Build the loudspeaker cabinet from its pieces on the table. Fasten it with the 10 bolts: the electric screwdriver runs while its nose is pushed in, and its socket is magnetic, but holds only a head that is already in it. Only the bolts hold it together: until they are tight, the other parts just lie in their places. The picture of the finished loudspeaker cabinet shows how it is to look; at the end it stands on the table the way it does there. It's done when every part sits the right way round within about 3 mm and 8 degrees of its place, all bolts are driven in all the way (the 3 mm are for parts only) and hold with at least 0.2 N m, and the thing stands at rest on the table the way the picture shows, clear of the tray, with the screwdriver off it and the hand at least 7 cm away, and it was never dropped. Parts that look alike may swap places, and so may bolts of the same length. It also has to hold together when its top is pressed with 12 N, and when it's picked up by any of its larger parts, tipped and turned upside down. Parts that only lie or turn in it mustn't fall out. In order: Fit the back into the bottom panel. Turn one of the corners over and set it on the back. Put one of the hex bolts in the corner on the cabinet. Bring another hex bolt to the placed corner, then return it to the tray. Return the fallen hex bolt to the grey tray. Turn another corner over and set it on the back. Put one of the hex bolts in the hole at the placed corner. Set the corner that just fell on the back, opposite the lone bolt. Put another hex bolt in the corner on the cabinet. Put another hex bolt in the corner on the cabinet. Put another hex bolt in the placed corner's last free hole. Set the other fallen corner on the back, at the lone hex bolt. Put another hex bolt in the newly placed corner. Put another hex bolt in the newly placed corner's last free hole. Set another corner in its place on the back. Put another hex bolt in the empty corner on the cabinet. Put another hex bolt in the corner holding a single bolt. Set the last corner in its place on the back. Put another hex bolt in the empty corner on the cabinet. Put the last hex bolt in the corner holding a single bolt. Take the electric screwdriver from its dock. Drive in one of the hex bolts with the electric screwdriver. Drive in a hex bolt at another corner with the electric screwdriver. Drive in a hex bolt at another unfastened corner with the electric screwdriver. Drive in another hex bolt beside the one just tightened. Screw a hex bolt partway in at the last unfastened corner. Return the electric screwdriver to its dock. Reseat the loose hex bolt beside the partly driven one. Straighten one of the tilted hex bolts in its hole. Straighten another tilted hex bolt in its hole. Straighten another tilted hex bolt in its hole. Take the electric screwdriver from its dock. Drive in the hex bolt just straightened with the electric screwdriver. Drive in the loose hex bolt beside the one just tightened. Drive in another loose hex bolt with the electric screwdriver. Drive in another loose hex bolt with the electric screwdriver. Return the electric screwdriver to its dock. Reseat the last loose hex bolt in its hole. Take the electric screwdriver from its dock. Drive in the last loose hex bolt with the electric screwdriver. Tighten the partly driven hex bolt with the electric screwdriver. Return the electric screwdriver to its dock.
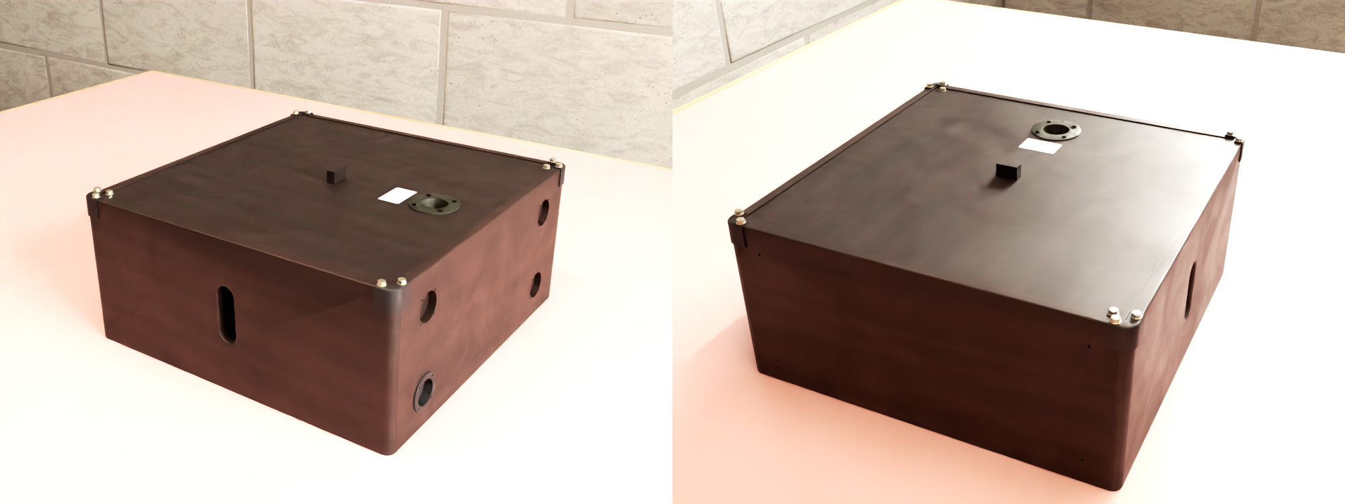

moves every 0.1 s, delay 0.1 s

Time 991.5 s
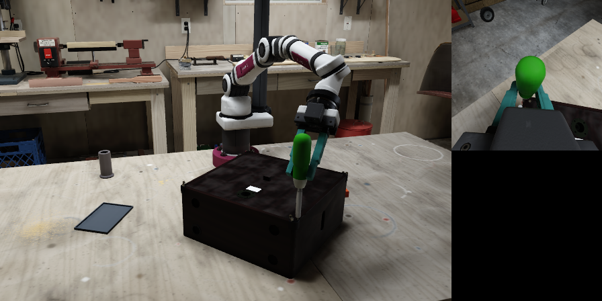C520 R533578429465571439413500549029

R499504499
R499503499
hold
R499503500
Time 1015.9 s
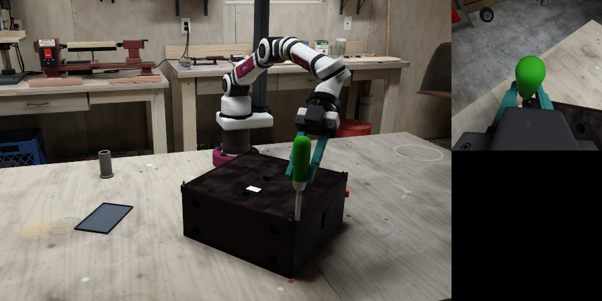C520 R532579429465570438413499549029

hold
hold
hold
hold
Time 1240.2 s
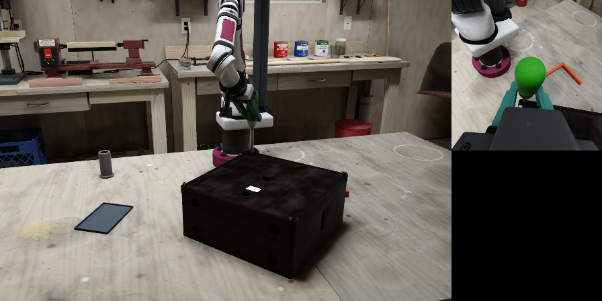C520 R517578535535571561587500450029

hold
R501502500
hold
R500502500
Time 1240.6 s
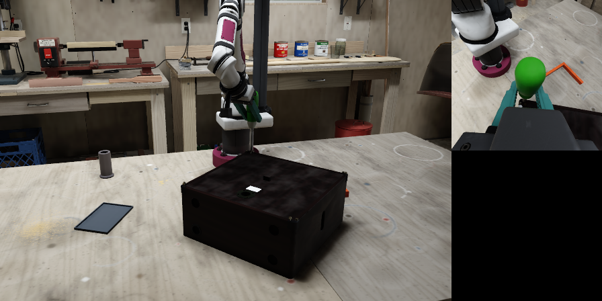C520 R517578535535571561587501450029

hold
R500502500
R500503500
hold
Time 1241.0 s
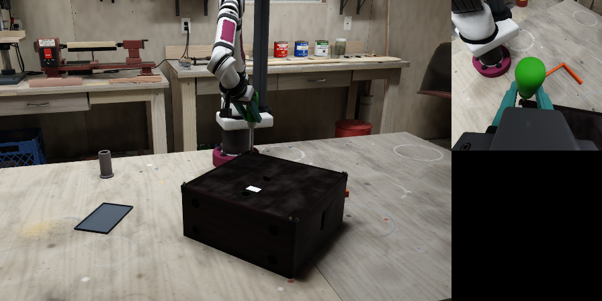C520 R517579535535571562587500450029

hold
hold
R501501500
hold
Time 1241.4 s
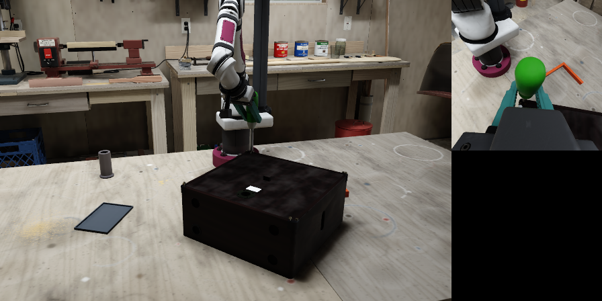C520 R517579535535571562587500450029

R501502501
hold
R500502501
hold
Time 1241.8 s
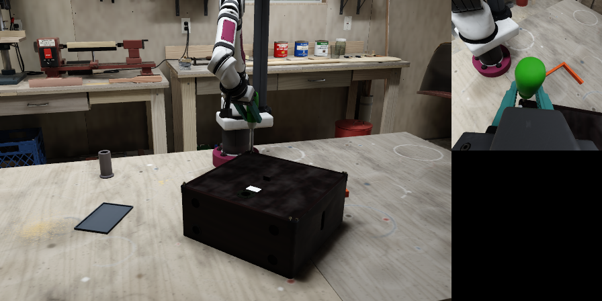C520 R517579535535571561587500450029

hold
R501502500
hold
hold
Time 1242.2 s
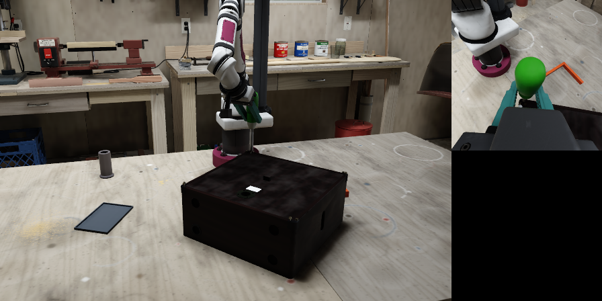C520 R517579535535571561587501450029

hold
hold
R500502501
hold
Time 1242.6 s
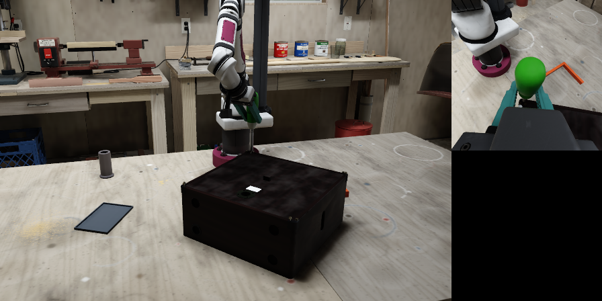C520 R517579535535571561587500450029

hold
hold
R500502500
hold
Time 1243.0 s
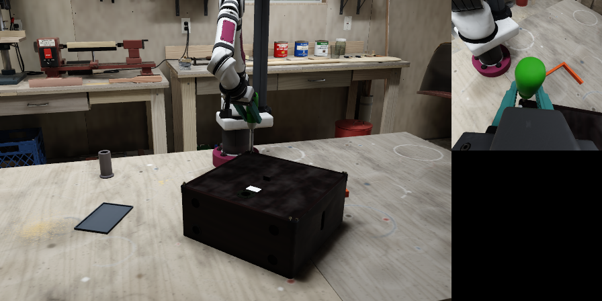C520 R517579535535571561587500450029

hold
R500502501
hold
hold
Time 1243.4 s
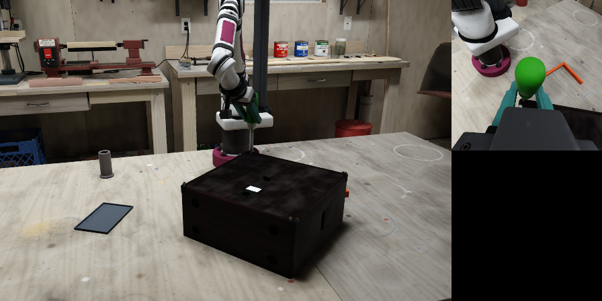C520 R517579535535571561587500450029

hold
R501502500
R501503500
hold
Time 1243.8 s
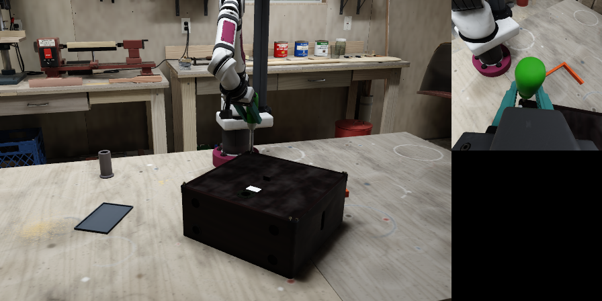C520 R517580535535571561587500451029

hold
R500502500
hold
hold
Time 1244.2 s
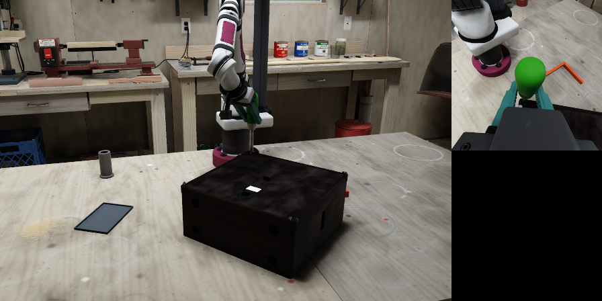C520 R517580535535571561587500450029

hold
hold
hold
hold
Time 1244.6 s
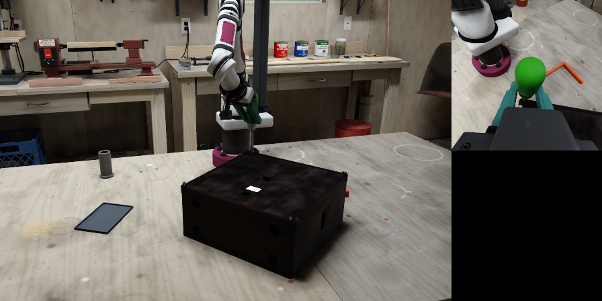C520 R517580535535571562587500450029

hold
hold
hold
hold
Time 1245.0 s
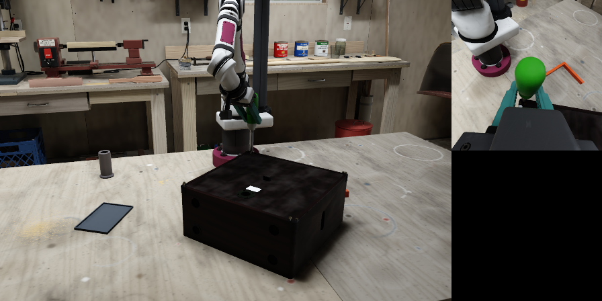C520 R517580535535571562587500450029

hold
hold
hold
hold
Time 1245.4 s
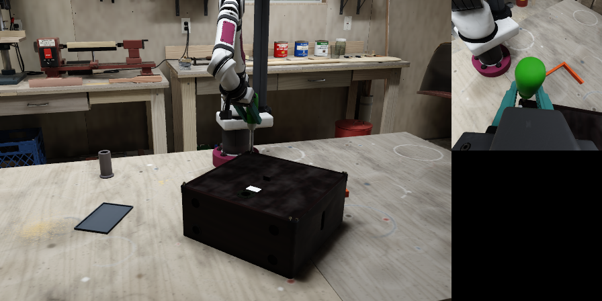C520 R517580535535571562587500450029

hold
hold
hold
hold
hold
